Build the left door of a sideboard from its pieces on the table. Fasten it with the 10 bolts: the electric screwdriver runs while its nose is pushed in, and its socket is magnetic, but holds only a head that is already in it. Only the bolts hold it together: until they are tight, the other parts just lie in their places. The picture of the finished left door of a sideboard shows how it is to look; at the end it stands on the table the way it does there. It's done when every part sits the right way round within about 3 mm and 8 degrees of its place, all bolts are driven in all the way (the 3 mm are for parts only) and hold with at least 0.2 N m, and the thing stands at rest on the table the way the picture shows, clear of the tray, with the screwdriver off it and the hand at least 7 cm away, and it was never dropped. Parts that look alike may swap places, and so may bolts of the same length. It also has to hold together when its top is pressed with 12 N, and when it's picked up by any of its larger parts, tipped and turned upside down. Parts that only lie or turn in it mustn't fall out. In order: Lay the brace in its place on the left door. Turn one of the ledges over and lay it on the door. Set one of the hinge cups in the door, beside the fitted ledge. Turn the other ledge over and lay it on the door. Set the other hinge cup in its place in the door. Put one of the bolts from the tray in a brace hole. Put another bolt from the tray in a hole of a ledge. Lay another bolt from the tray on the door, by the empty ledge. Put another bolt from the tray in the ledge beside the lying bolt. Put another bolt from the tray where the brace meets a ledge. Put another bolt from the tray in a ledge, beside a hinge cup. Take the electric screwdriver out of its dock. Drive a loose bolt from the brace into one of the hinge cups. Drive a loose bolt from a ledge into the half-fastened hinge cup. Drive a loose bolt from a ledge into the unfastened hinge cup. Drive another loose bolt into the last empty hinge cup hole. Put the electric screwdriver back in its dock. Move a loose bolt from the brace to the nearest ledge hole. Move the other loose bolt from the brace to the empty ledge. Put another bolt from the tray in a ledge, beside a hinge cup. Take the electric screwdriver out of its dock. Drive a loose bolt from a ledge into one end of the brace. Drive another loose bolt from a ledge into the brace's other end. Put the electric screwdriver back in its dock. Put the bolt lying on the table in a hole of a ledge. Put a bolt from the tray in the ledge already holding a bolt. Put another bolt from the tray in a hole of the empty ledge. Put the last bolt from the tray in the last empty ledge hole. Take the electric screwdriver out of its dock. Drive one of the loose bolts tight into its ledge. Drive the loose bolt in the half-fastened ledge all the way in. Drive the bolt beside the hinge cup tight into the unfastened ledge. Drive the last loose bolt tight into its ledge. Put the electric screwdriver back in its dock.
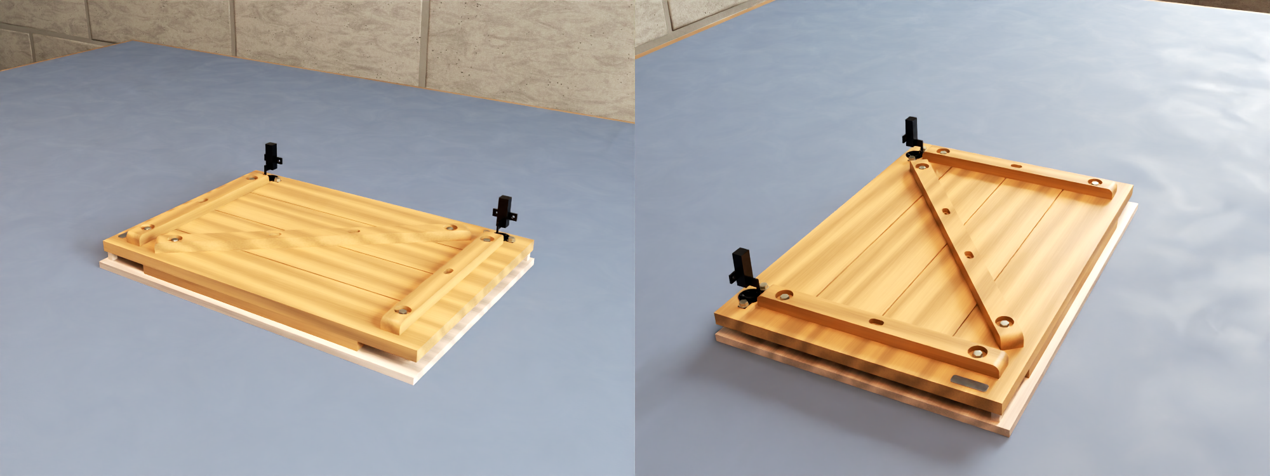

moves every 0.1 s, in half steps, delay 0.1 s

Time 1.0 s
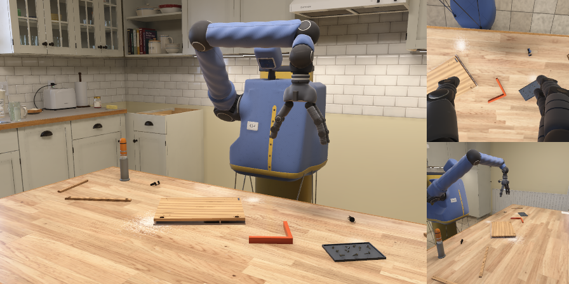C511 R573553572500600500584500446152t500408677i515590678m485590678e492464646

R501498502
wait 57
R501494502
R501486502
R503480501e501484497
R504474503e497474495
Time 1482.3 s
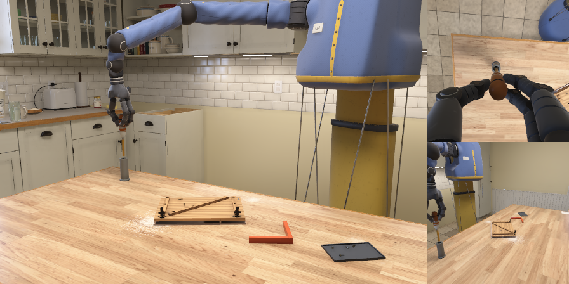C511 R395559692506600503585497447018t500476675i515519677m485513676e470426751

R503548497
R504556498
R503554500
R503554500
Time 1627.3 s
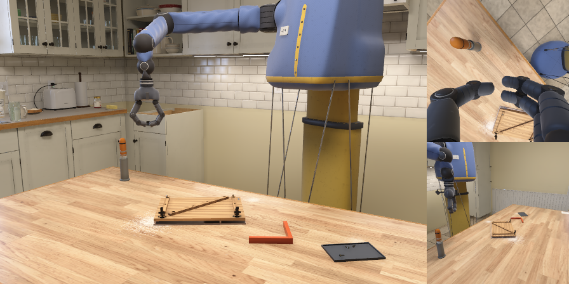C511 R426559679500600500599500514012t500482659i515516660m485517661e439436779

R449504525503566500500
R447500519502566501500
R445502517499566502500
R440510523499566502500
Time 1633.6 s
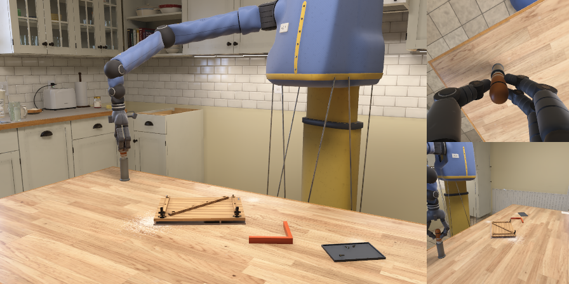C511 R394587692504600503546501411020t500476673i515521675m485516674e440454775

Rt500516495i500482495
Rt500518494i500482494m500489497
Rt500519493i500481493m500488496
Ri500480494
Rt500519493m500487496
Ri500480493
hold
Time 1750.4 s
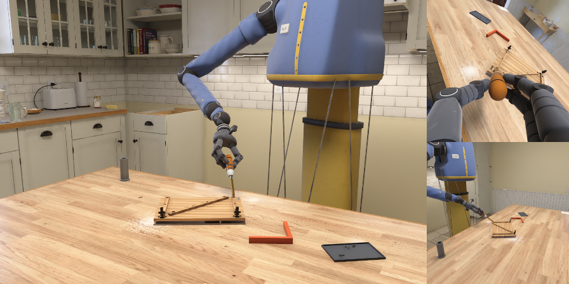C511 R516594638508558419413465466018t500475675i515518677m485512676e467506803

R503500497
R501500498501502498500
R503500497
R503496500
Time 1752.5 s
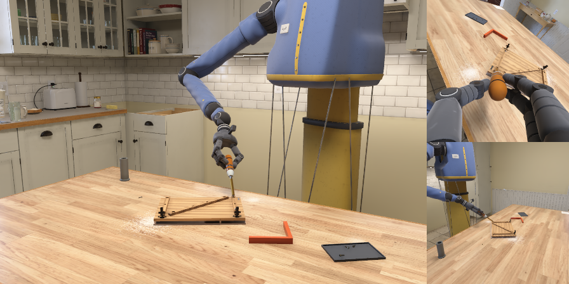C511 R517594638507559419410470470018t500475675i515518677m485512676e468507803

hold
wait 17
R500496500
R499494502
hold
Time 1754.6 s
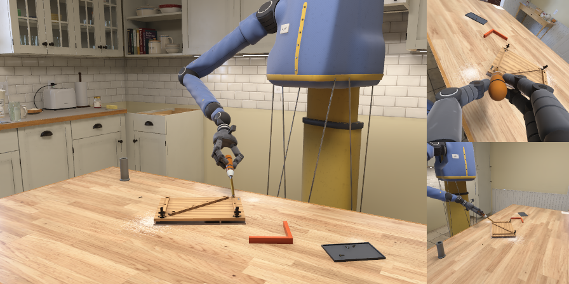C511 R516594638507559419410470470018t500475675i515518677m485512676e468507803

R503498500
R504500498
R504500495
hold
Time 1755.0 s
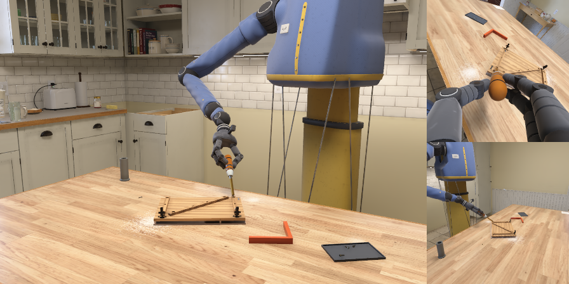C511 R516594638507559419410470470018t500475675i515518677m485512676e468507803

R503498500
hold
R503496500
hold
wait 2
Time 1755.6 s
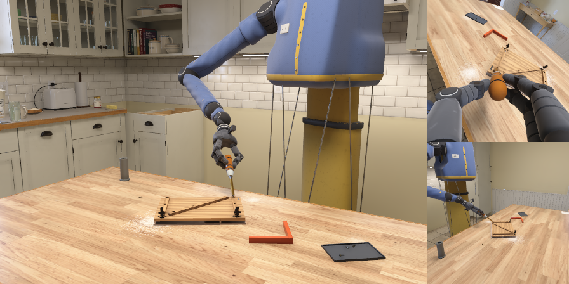C511 R516594638507559419410470470018t500475675i515518677m485512676e468507803

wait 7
Rm500493497
hold
hold
hold
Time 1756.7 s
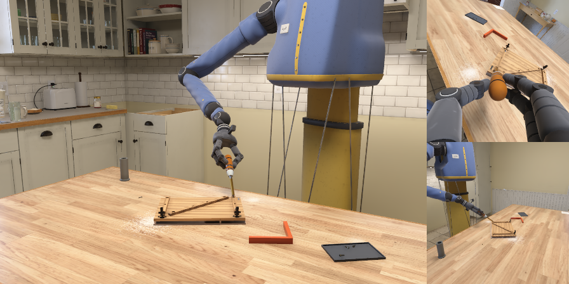C511 R516594638507559419410470470018t500475675i515518677m485512676e468507803

hold
hold
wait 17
R501492506
R501488511500502497500
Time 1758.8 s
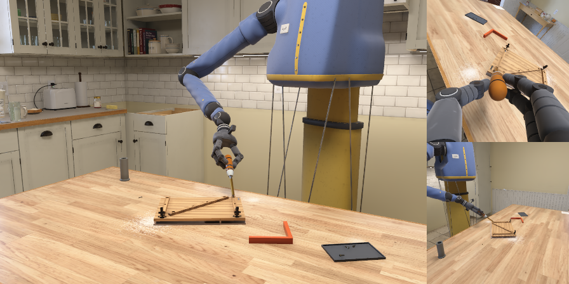C511 R516594638507559419410470470018t500475675i515518677m485512676e468507803

R503486518500510490500
R505484522502518481500
R504480527504526473500
R504478527505528468500
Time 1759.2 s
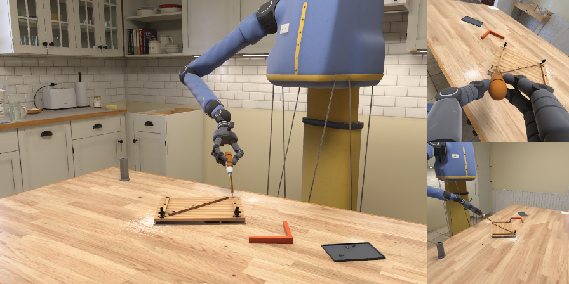C511 R516591642506559419406477476018t500475675i515518677m485512676e469506807

R505482522503524474500
R501488514503518484500
R502494507502508491500
R504496501500502497500
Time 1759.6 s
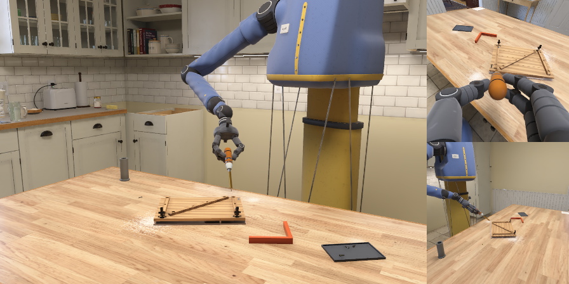C511 R516588647503561421400496494018t500475675i515518677m485512676e471505813

Ri500477490
hold
R503496500
hold
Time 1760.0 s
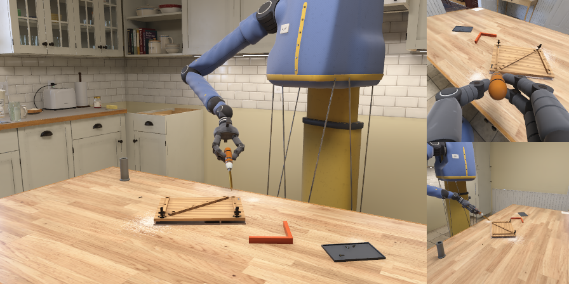C511 R517588647503561421400498495018t500475675i515518677m485512676e471505813

hold
hold
hold
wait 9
Rm500494498
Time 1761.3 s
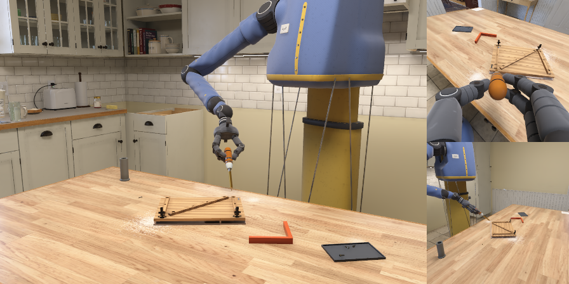C511 R517588647503561421400498495018t500475675i515518677m485512676e471505813

hold
hold
Ri500477489
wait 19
Rt500519493
hold
hold
hold
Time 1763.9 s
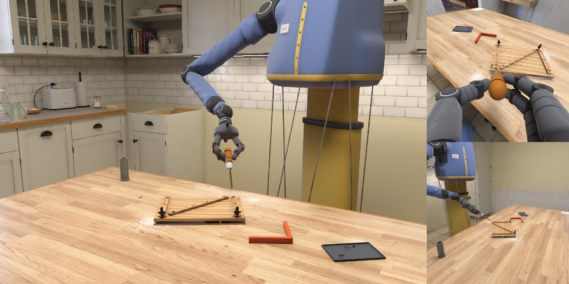C511 R517588647503561421400498495018t500475675i515518677m485512676e471505813

hold
hold
hold
hold
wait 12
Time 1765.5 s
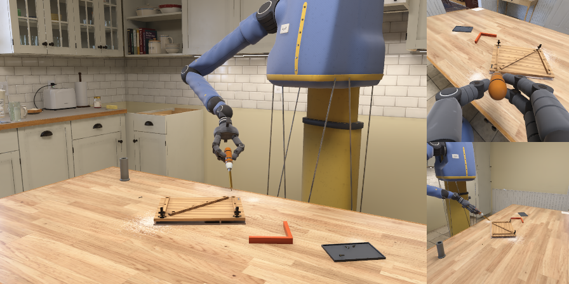C511 R517588647503561421400498495018t500475675i515518677m485512676e471505813

hold
hold
hold
hold
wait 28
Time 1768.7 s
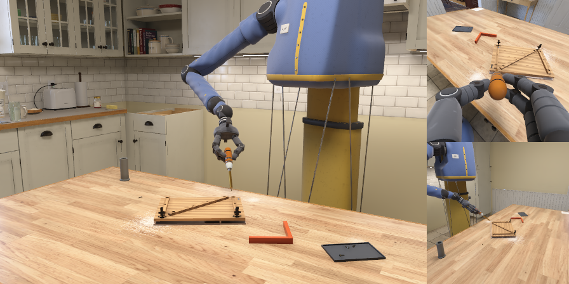C511 R517588647503561421400498495018t500475675i515518677m485512676e471505813

hold
hold
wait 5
B499500499
B492503491
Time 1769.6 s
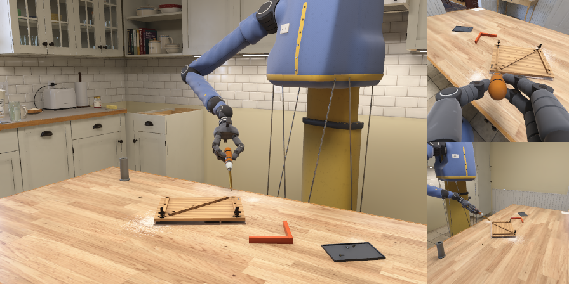C511 R517588647503561421400498495018t500475675i515518677m485512676e471505813

B480508479
B467512466
B457516455
B450520447
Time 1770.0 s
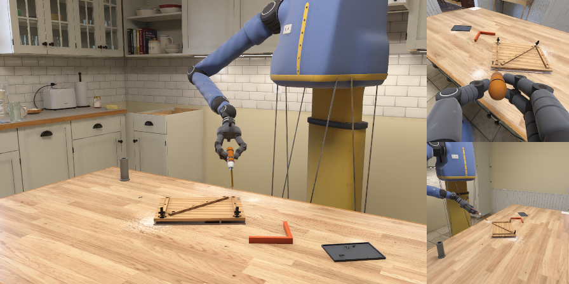C511 R520588655498561421400498501018t500475675i515518677m485512676e486505824

B446522443
B446522442
B450520447
B456517454
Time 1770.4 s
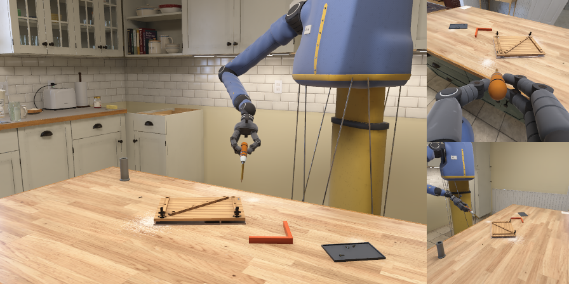C511 R538588677484561422402497518018t500475675i515518677m485512676e530505849

B466512464
B480507478
hold
hold
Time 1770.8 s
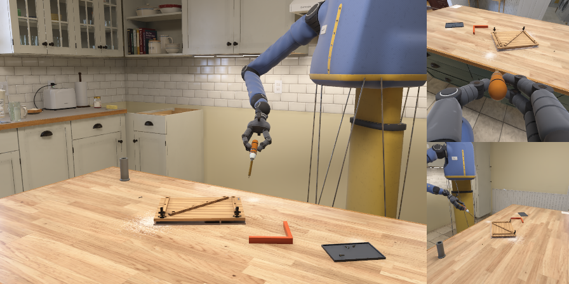C511 R549587690476560424404497528018t500475675i515518677m485512676e561505861

hold
hold
hold
hold
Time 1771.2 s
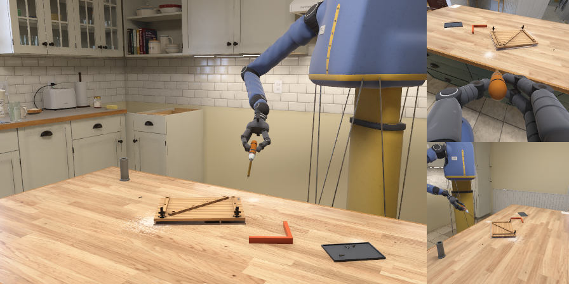C511 R548588690476561424404498529018t500475675i515518677m485512676e562505862

hold
hold
hold
hold
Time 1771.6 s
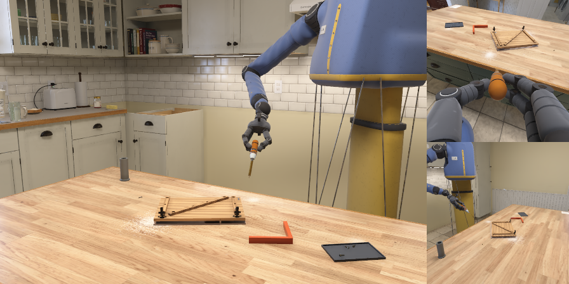C511 R549588690476561424404498529018t500475675i515518677m485512676e562505862

hold
hold
hold
hold
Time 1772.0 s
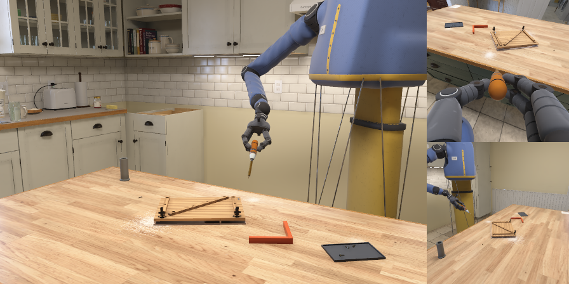C511 R549588690476561424404498528018t500475675i515518677m485512676e561505862

hold
hold
R503496486500504500500
R504494472500508500500
R506490451500514500500t500520492
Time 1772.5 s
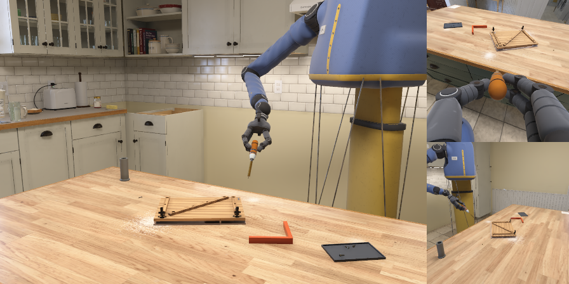C511 R549588688475561425405498530018t500475675i515518677m485512676e561506861

R510486436502520501500e494552445
R511484421502524501500
R509486414500526500500
R512488407499526502500e514590401
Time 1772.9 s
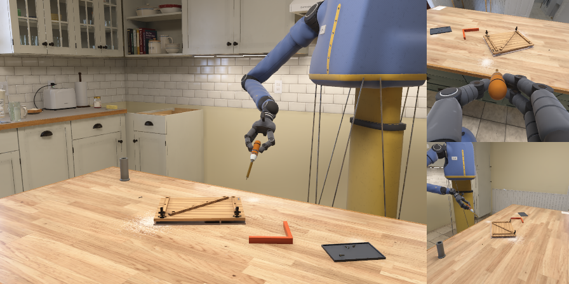C511 R550586676466561429409498542018t500475675i515518677m485512676e560518848

R516492406499526502500e518592388
R513492403497528503500e527592376
R507494407497528503500
R508496416499528504500e528572361
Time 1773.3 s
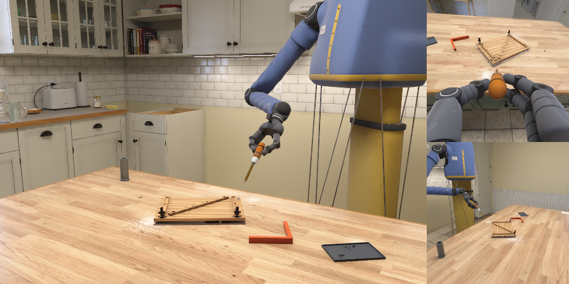C511 R551584653451560437421499561018t500475675i515518677m485512676e564537824

R510496429499526504500
R511498445499520504500
R506500460499514504500e512526417
R498500470499510504500
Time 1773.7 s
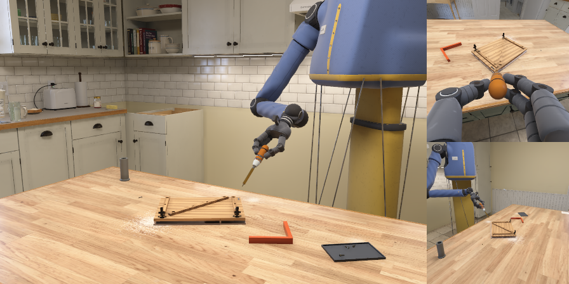C511 R552584639441559445431499572018t500475675i515518677m485512676e569550797

R496504475
R495512483
R498516489e500498500
R502512494
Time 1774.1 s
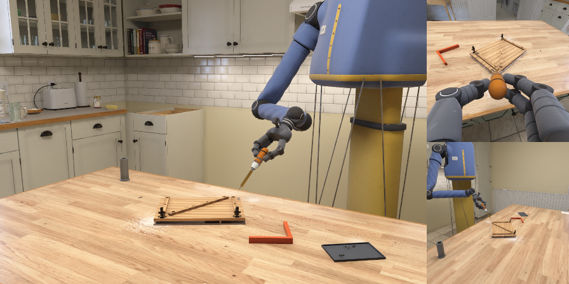C511 R551586635439558447433498575018t500475675i515518677m485512676e571552789

R503502499
hold
hold
hold
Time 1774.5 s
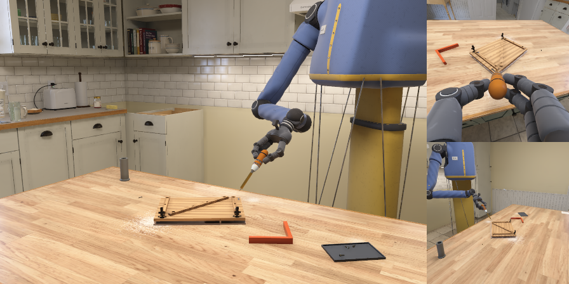C511 R551588634439558447433498575018t500475675i515518677m485512676e571552788

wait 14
Rm500495498
hold
hold
hold
hold
hold
hold
hold
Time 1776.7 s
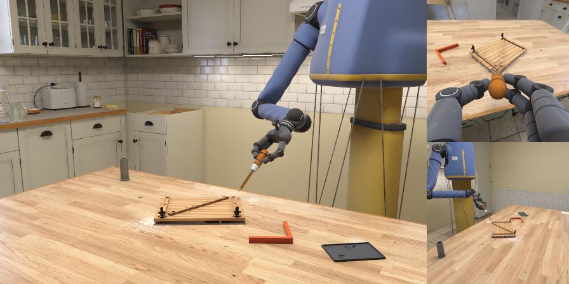C511 R551588634439558447433498575018t500475675i515518677m485512676e571552789

hold
hold
hold
hold
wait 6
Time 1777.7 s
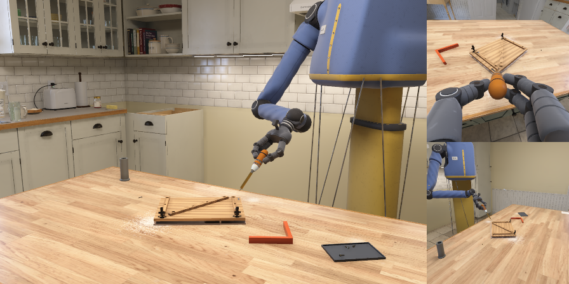C511 R551588634439558447433498575018t500475675i515518677m485512676e571552789

hold
hold
hold
hold
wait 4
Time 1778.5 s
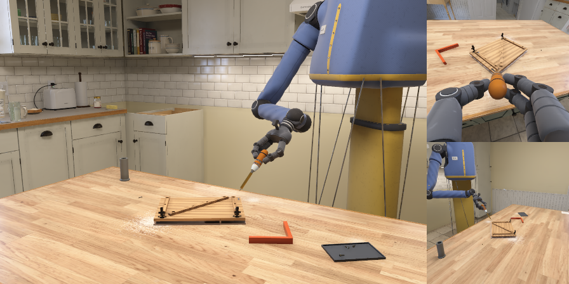C511 R551588634439558447433498575018t500475675i515518677m485512676e571552789

hold
hold
hold
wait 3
R503498497497498503500
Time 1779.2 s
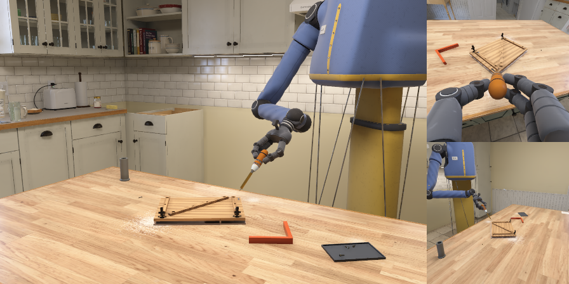C511 R551588634439558447433498575018t500475675i515518677m485512676e571552789

hold
hold
hold
hold
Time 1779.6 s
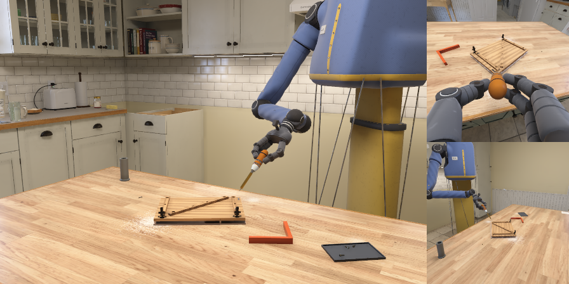C511 R551588634439557445433499574018t500475675i515518677m485512676e571552789

hold
hold
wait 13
Rm500495499
hold
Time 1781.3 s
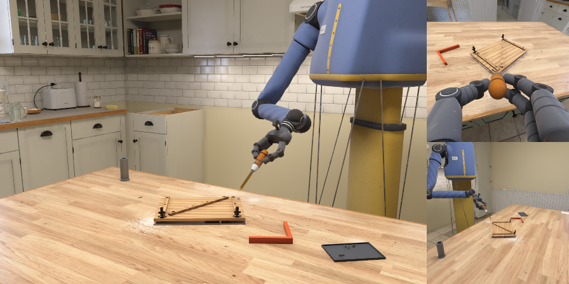C511 R551588634439557445433499574018t500475675i515518677m485512676e571552789

hold
Rm500495498
hold
hold
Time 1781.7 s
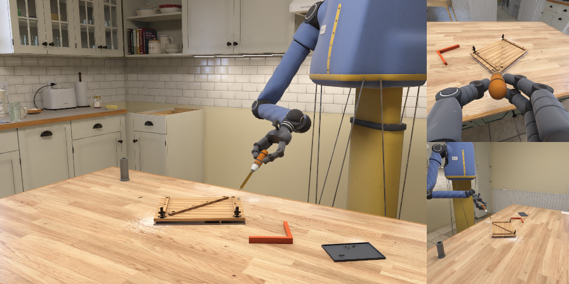C511 R551588634439557445433499574018t500475675i515518677m485512676e571552789

hold
hold
hold
hold
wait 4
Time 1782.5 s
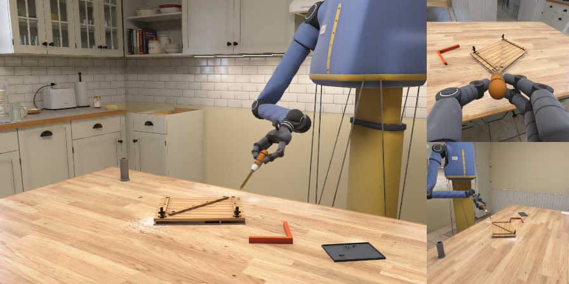C511 R551588634439557445433499574018t500475675i515518677m485512676e571552789

hold
hold
hold
hold
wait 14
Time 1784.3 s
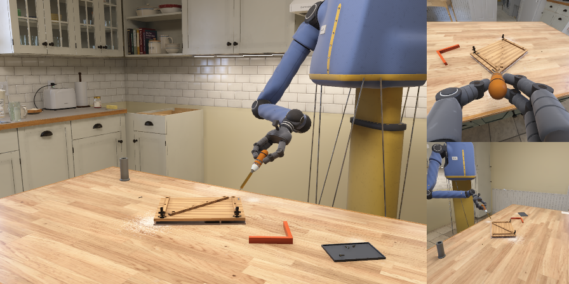C511 R551588634439557445433499574018t500475675i515518677m485512676e571552789

hold
hold
hold
hold
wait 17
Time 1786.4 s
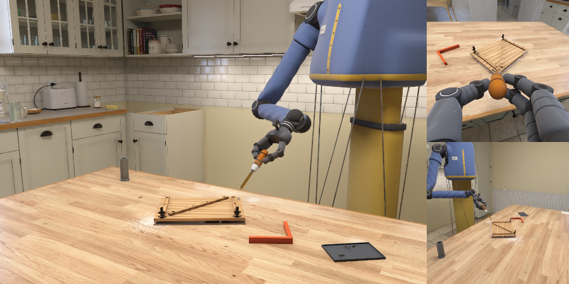C511 R551588634439557445433499574018t500475675i515518677m485512676e571552789

hold
hold
hold
hold
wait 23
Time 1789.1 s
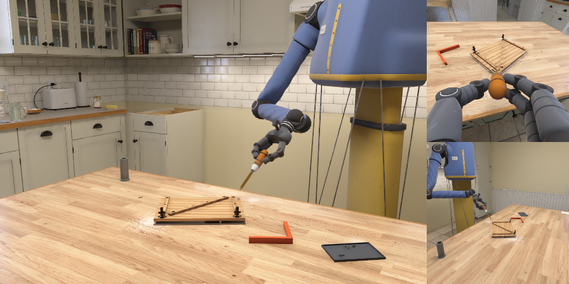C511 R551588634439557445433499574018t500475675i515518677m485512676e571552789

B499502502
B497508506
B494515512
B490522518
